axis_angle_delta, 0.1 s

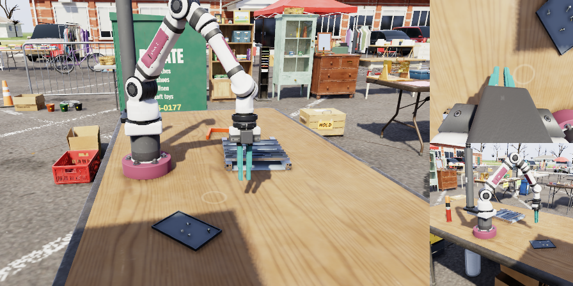R 276 -285 82, -1 -13 -99, -99 10 0, 10. Camera 49 -1078 455, 17 93 -32, 98 -18 0

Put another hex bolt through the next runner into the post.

position: -3.8 -3.7 -0.7; rotation: -0.93 0.31 0.22 2.3
